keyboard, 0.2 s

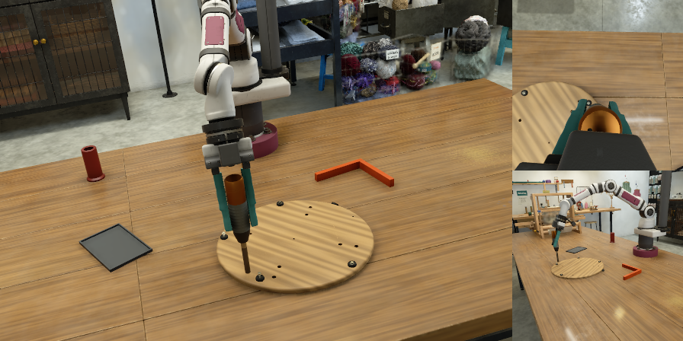R -77 497 808, 9 92 -38, -98 2 -18, 33. Camera 634, -5 45 89, 99 10 0

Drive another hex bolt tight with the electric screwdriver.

> f4 s1 x33
